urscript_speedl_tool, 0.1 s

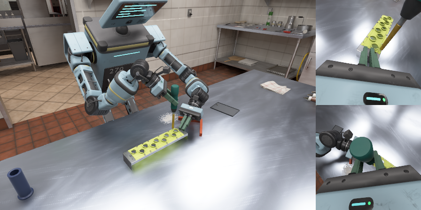R 77 401 741, 73 69 -4, -6 0 -100, 29. L 119 546 738, -50 45 -74, -83 0 56, 7. Base. Camera 601, 0 49 87, 100 0 0

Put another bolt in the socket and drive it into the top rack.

speedl(in_tool([-0.004, 0.004, 0.011, 0.00, 0.00, 0.00]), a=5) # right
rq_move(255) # right
speedl(in_tool([0.000, 0.000, 0.000, 0.00, 0.00, 0.00]), a=5) # left
rq_move(235) # left
set_base([0.000, 0.000, 0.00])
